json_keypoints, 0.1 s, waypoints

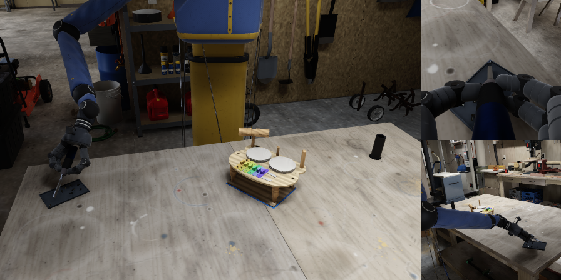R 753 -550 73, 78 -19 -60, -22 -97 1, 12, tips 0 -20 158, 15 15 159, -15 14 159. Base. Camera 1749 15 793, -87 -3 -50, -3 100 0
{"arm": {"points": [659.7, -528.1, 145.4, 756.7, -534.8, 73.2, 749.5, -566.2, 73.6], "thumb": [0.0, -20.2, 158.0], "index": [15.2, 15.1, 158.7], "middle": [-15.2, 13.7, 159.0]}, "base": [0.0, 0.0, 0.000]}

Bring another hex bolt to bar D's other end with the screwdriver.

{"arm": {"points": [647.0, -493.1, 107.6, 750.3, -525.9, 54.9, 742.1, -545.4, 55.2], "thumb": [0.0, -4.7, 149.1], "index": [15.2, 0.4, 150.1], "middle": [-15.2, 2.8, 153.9]}, "base": [0.0, 0.1, 0.000]}
